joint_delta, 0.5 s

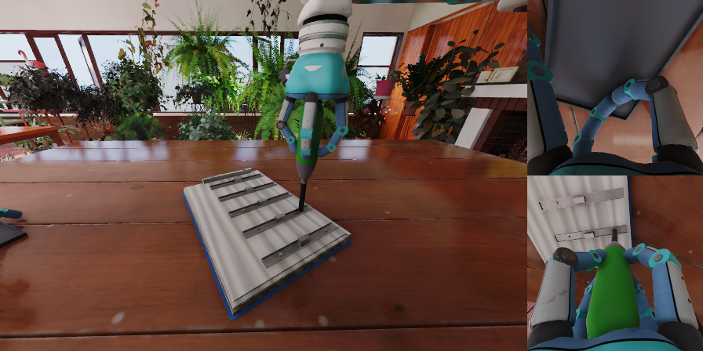R joints 85 66 -72 124 -85 86 31, 386 -217 143, 1 0 -100, -71 -71 -1, 26, tips 0 -20 122, 20 0 122, 0 19 122, -20 0 122. L joints 70 54 -74 64 -92 76 -133, 573 378 2, 1 0 -100, -91 -41 -1, 0, tips 0 5 111, 93 0 111, 0 -7 111, -96 0 109. Torso joints 361. Base. Head -24 25. Camera 162 -37 225, 83 -36 -42, -40 -92 0

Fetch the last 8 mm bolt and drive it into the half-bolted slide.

R498499498499498499500485t501530479i460499466m504461468r538499469 L499497499496501501497500t500497498i497500503m500505496r505500504 B500500500 E499500
